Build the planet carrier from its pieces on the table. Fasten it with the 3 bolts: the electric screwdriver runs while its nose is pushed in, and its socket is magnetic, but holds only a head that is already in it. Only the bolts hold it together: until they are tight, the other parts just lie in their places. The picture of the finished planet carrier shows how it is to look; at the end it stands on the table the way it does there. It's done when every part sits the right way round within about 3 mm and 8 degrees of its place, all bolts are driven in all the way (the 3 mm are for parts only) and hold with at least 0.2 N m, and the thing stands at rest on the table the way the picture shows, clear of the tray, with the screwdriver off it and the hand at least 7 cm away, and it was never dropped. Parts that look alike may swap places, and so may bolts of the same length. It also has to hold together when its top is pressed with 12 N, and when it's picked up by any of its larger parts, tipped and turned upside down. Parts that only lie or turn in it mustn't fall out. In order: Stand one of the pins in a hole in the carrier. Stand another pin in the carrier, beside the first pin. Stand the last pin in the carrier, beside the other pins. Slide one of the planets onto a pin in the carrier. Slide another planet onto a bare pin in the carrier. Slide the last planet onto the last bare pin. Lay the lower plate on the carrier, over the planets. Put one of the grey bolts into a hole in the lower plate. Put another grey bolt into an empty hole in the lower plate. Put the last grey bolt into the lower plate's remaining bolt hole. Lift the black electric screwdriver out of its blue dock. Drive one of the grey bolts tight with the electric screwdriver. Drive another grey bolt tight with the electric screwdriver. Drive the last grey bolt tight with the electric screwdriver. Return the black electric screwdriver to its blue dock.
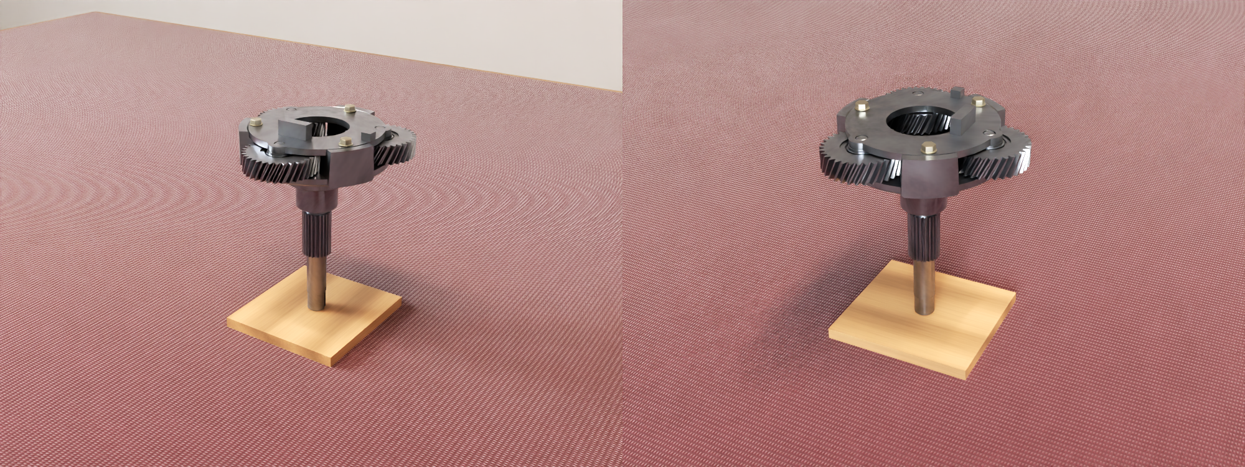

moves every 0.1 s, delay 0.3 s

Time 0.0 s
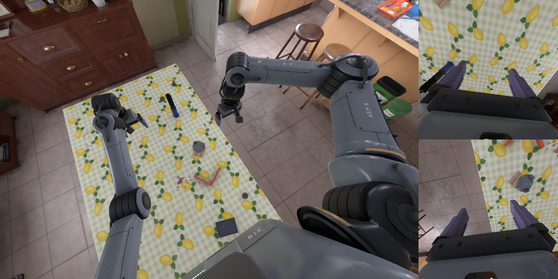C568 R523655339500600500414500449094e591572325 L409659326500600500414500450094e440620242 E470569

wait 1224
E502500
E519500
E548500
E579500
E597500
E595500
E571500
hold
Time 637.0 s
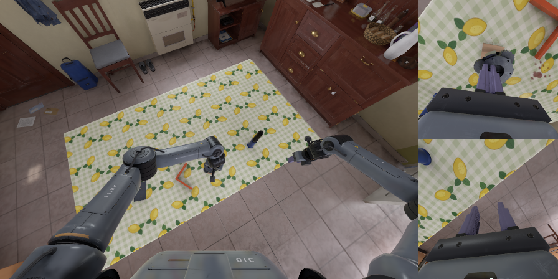C568 R626704301500600501600500500042e638588244 L508714293496600501406496534004e444615278 E500569

L500500501
L500501501
hold
L500501500
hold
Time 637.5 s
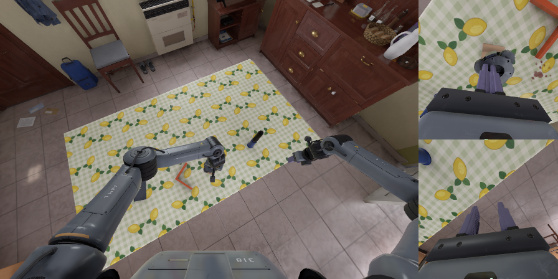C568 R626704301500600501600500500042e638588244 L508714293496600501406496534004e444615278 E500569

hold
hold
hold
hold
hold
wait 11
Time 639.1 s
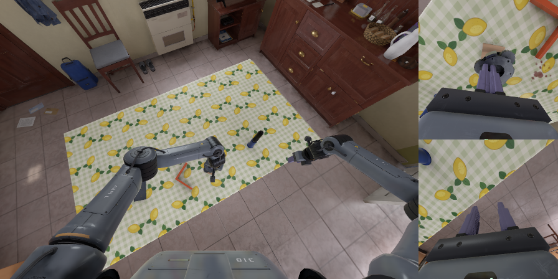C568 R626704301500600501600500500042e638588244 L508714293496600501406496534004e445615278 E500569

hold
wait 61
L500501501500500500515
L500501501500500500507
hold
hold
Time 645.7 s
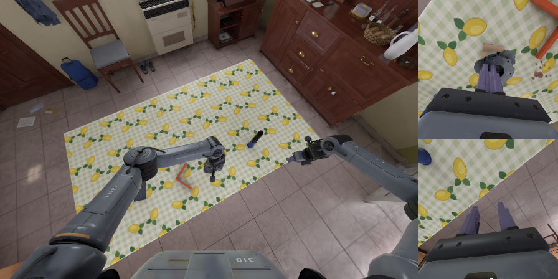C568 R626704301500600501600500500042e638588244 L508714293496600501406496534004e445615278 E500569

hold
hold
hold
hold
hold
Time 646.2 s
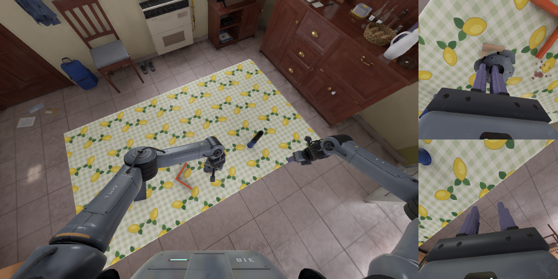C568 R626704301500600501600500500042e638588244 L508715293496600501406496534011e445615278 E500569

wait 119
L500499500
L500496500
L500491500
L499484500
L496479499500501500500
L487480497500503501500
L478485494499505501513e480485510
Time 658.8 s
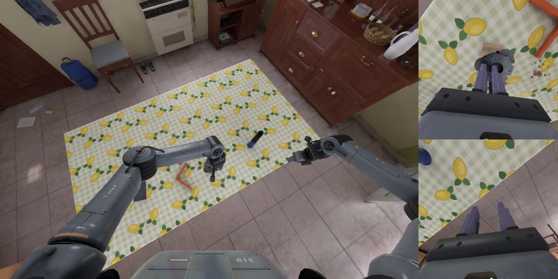C568 R626704301500600501600500500042e638588244 L508712293496600501406496534011e444615278 E500569

L466492491499508502500e473478513
L456498489499510502500
L451503487498511502500
L451505487498512503500e462493496
L451507487498512503500
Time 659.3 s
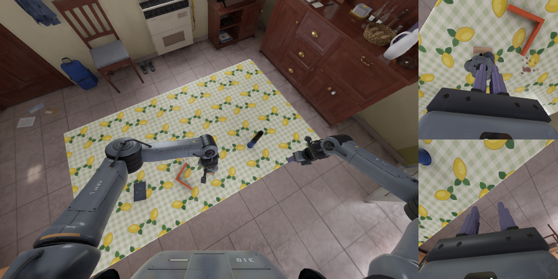C568 R627704301500600501600500500042e638588244 L493704290494600501411494545024e429607283 E500569

L451508487498511502500
L450509486497511502500
L450509487497512502500e464491488
L451510488498512502500e464494484
L450511488498511502500
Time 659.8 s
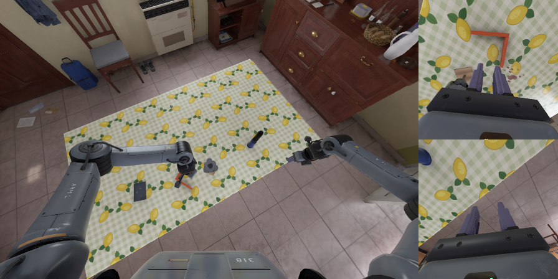C568 R626704301500600501600500500042e638588244 L465708282490599499423493564024e408604278 E500569

L451512487498511502500
L452512488498511502500
L452513488497511502500
L451515488497511502500
L452515489498511502500e479491483
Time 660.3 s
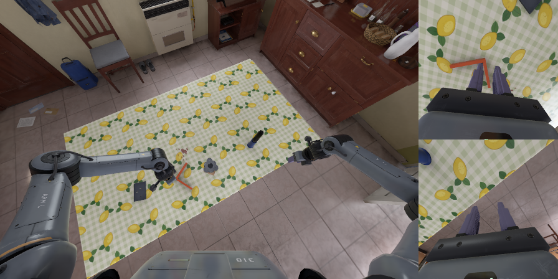C568 R626703301500600501600500500042e638587244 L438714275486599497440494580024e389600268 E500569

L452516488498511502500
L453516489498511502500
L453517488497511502500
L453518487497511501500
L455518487497510501500e487501480
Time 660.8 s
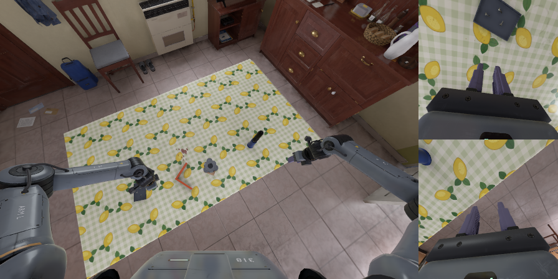C568 R626704301500600501600500500042e638588244 L414721269482598496456496590024e379597260 E500569

L459518489498509501500
L464517491498508501500
L475512494499506501500
L485507496499504501500
L493503498
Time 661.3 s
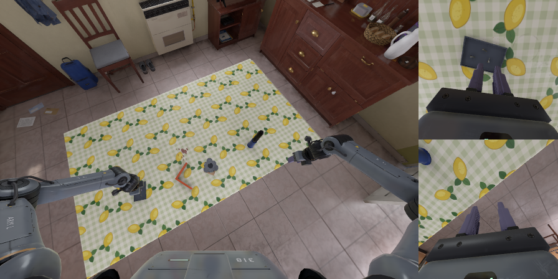C568 R626703301500600501600500500042e638587244 L388732262479598494476500597024e372597249 E500569

L499501500
hold
hold
L500500500
hold
hold
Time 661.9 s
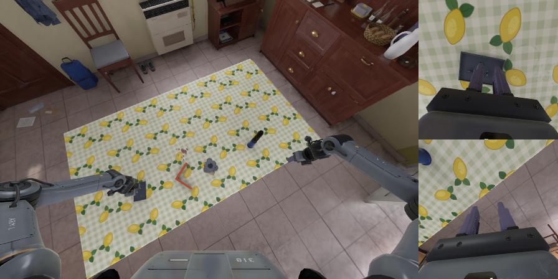C568 R626703301500600501600500500042e638587244 L384734261478597494479501598024e372597248 E500569

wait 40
L500500500500501500485
L500500500500502499500
L500501501500505498500
L500503502500509496500e496500491
L501504502500512495500
L500503501500514495500
L500503503501514494500
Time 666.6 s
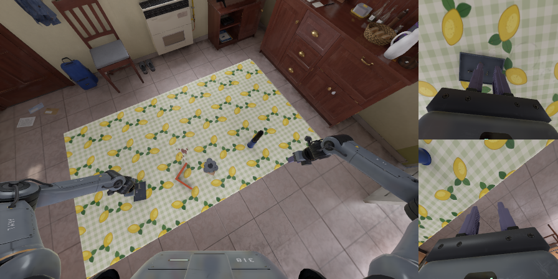C568 R627703301500600501600500500042e638587244 L384735261481598496487502599018e371597247 E500569

L500504503500514494500
L501505502500514494500e497502493
L502506502500512495500
L499507500500508496500
L499509502500504498500
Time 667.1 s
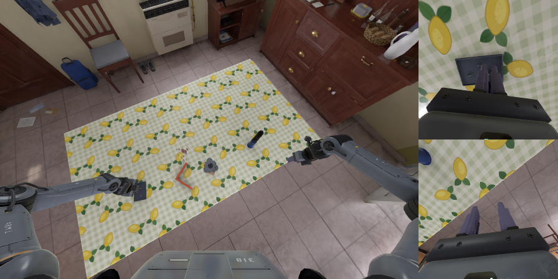C568 R626704301500600501600500500042e638588244 L384737263491600500515501599009e370597244 E500569

L500509501500502499500
L501507500
L499504499
L499502500
hold
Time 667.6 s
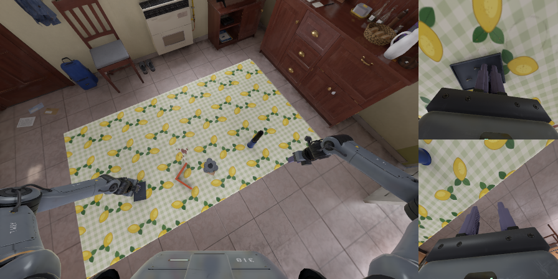C568 R627703301500600501600500500042e638587244 L384741263495600500523501597009e371600245 E500569

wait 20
L500501500
hold
L500502500
L500502500500500500491
hold
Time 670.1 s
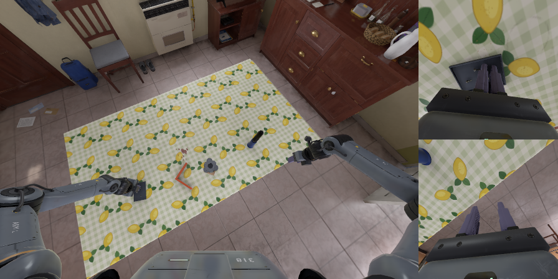C568 R626703301500600501600500500042e638587244 L384742263495600500523501597009e372601245 E500569

hold
hold
hold
hold
hold
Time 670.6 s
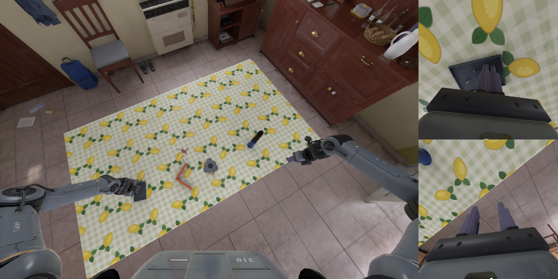C568 R626703301500600501600500500042e638587244 L384743263495600501523500597002e372601245 E500569

hold
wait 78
R499500500499499500474 L500500499
R494499500499498500500 L501497499
R486497500499495501500 L501492500
R474494499499490503500 L502485502
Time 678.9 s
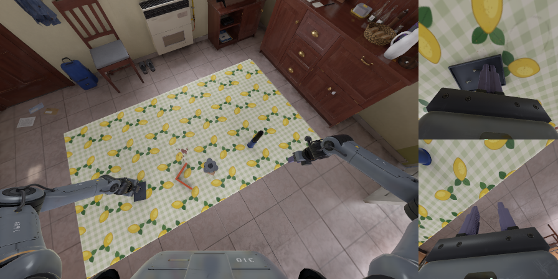C568 R626703301500600501600500500042e638587244 L384743263495600501523500597002e372601245 E500569

R464492500499486504500 L507480503500499499500
R458492499498484505500 L517479504499498496500
R456491498498483506500 L528480507499497493500
R455491498498483506500 L539482510498496491500
R454491498498482506500e492500514 L546483511498496490500
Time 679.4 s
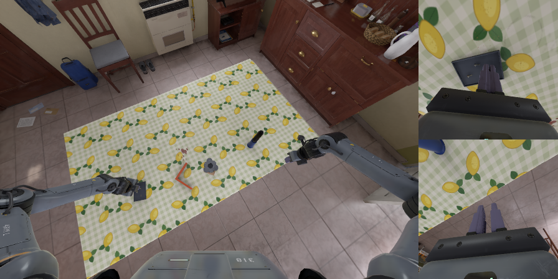C568 R613701301495600498598505518016e637588246 L386735264496600501522500598002e368595243 E500569

R453491498499482507500 L548484512498495489500
R453491498500483507500 L548485512497495488500
R454491497500483507500 L548485511497496489500
R454490498500483507500 L548483511497495489500
R454490499500483507500 L549483512497495489500
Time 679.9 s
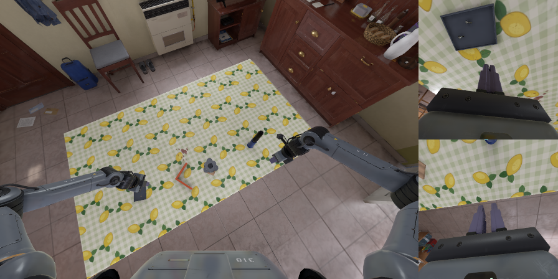C568 R588696299485599492585517549016e632589253 L410726269515599498514500599002e368594245 E500569

R454491499500483507500 L548484512497496489500e508503513
R454490499501483508500 L548483512496496489500
R454490498502483508500 L547483511496495489500
R454490498502483508500e483501518 L547483510496495489500
R454490498502483508500 L547483510496496489500
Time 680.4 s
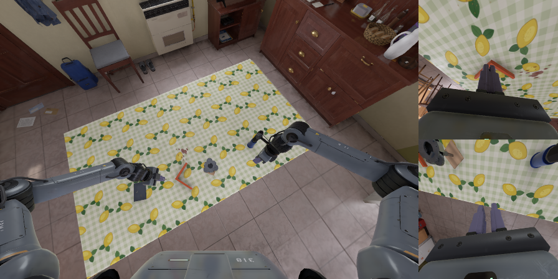C568 R565691298477596487565526572016e626591260 L434717275533594495506504600002e371595250 E500569

R454489499503484509500 L548482512496496489500
R454490499503484509500 L548483512496496489500e514507514
R454490499503484509500 L548483512496496489500
R454490499503484509500 L548482513495496489500
R456492498504485508500 L547483511495496490500
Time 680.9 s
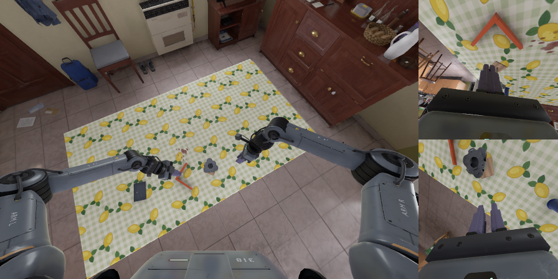C568 R539685297467593482533530589016e617593270 L460707282552585491499511599002e377599256 E500569

R459496497504487508500 L547483511495496490500
R467502496502490506500 L542485510495497490500
R476507495501493504500 L535487509496498492500e516507509
R485508496 L524490507498498495500
R493508498 L514494504499498497500
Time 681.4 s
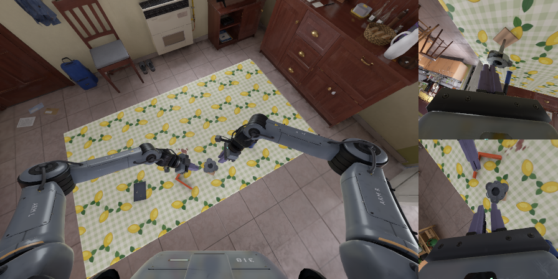C568 R512681296458587476499526597016e601597279 L489697289570570488495522597002e389606264 E500569

L506498501499499498500
L502499500500500499500
hold
hold
hold
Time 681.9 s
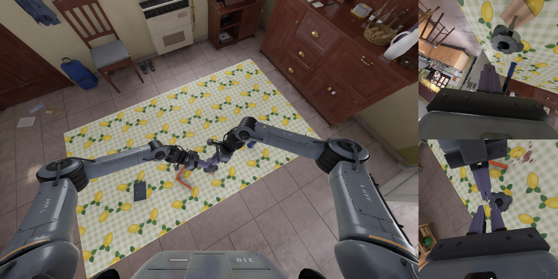C568 R506684294457587475494525597016e598599280 L499693291576564487494526596002e392607266 E500569

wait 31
R499502499501500501500
R499504498501501502500
R498507496501502503500
R495509496502502504500
R494510496
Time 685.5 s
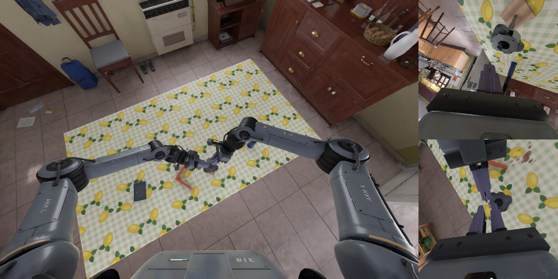C568 R506685294456586476494524597016e599600279 L499693291576564488494526596002e392607266 E500569

R494510496500501501500
R495507498
R497505499
hold
hold
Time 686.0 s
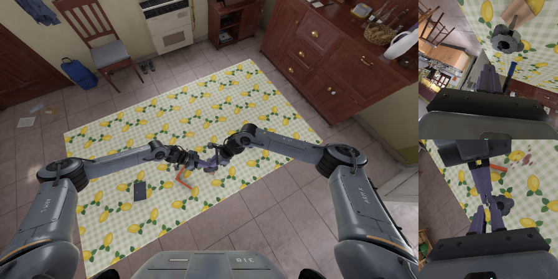C568 R504689293452585478496523597016e599603277 L499693291576564488494526596002e392607266 E500569

R500500500501500500484
hold
hold
hold
hold
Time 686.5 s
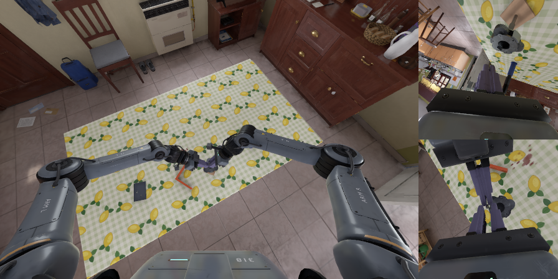C568 R503691292452585479496522597016e599604277 L499693291576564488494526596002e392607266 E500569

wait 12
L500500500500500500514
L500500500500500500508
hold
hold
hold
hold
hold
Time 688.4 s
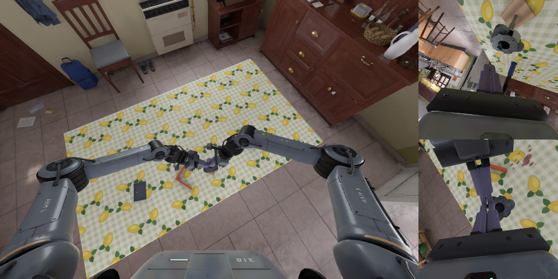C568 R503691292452585479496522597006e599604277 L499693291576564488494526596003e392607266 E500569

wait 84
R500499500 L499500500
R502496501 L496497501
R505493502 L492495501
R507492502499502499500 L486495500502502501500
R508493501498505497500 L479497498505504503500
R508498499497508494500 L473503497508507504500
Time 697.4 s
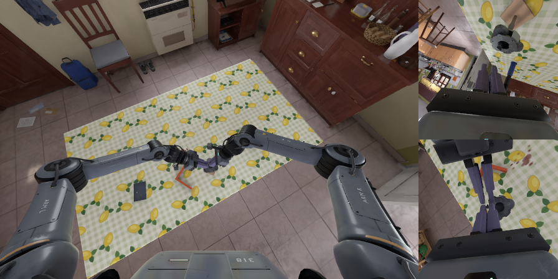C568 R504689293452585479496522597006e600603277 L497692292576564488494526596010e391606265 E500569

R507503497497511491500 L470509495511509505514
R506506495497513490500 L469513493512510506500e488488496
R506508494497514490500 L468514491512511507500
R507509495497515490500 L469515492512512507500
R507510494497515490500 L469515492512512507500
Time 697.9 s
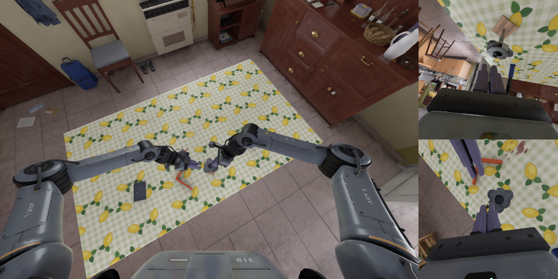C568 R508689292459590482516526595006e601602277 L482695289569572489506509599010e384600263 E500569

R506509494498515490500 L469515493512512507500
R506509495499515491500 L468514493511513507500
R506509495499515491500 L468514493511513508500
R506509495499516491500 L468515492510513508500
R506509494499516491500 L467515492510513508500e494493496
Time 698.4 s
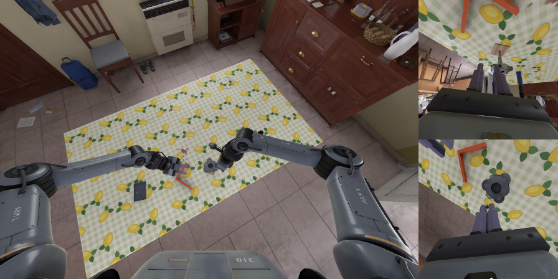C568 R512694289472595488547524585006e598605276 L465703285556582492530489595024e378596259 E500569

R506508494500515491500 L467514492510514508500
R506508495501516491500 L468514492509514508500
R506508495501516492500 L469515492508514508500
R507508495501516492500 L469515493507514508500
R507508496502515492500 L468514493507515508500
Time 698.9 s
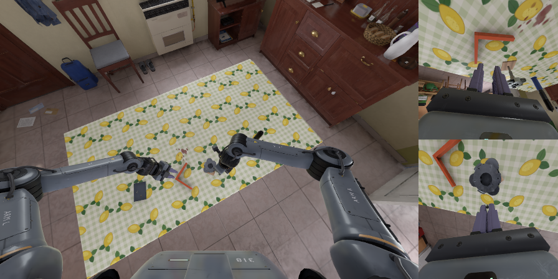C568 R515698286485599494572516568006e595608276 L448711281543590496553479582024e375593256 E500569

R506508496502514493500 L467514493507515508500
R505507496502512494500e491499505 L467514492507515508500
R503505497502508496500 L467513491506515508500
R501502499501505498500e495496505 L467513492505515509500e495501492
L467514492505515509500
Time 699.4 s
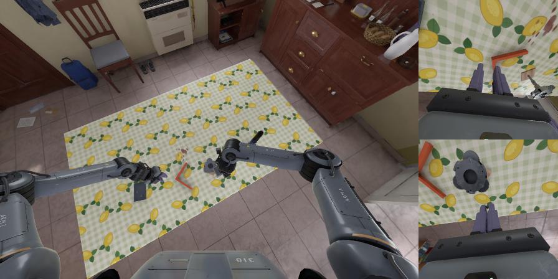C568 R519703283499600499590501543006e589611277 L429720276527596499579479557024e372592253 E500569

L468514492504515509500
L468513492504516509500e497504491
L469512494504516509500
L471512493503514508500
L476510495502512507500
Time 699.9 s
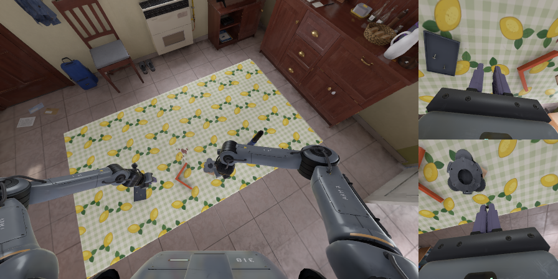C568 R519704283500600500592499539006e588610278 L412726272512599502594488533024e370593250 E500569

L483507496501508505500
L490505497501505503500e499504495
hold
hold
hold
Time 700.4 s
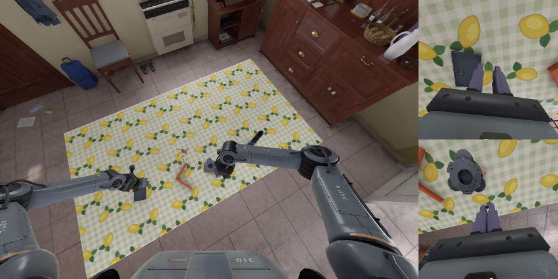C568 R519704283500600500592499539006e588610278 L399732269500600505600499510024e370595246 E500569

hold
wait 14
B500500501
B500501511
B501503528
B501504541
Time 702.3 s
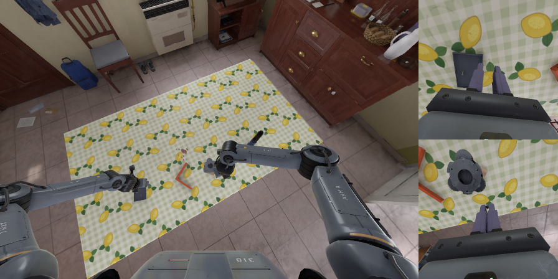C568 R519704283500600500592499539006e588610278 L399732269500600505600500510024e369595246 E500569

B501505543
B501504532
R501500500 B501501515
hold
hold
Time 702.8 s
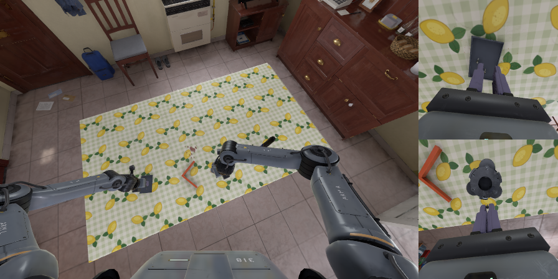C569 R516708280500600500592500540006e586614274 L396736265500600505599500510024e368599243 E500569

hold
hold
hold
hold
hold
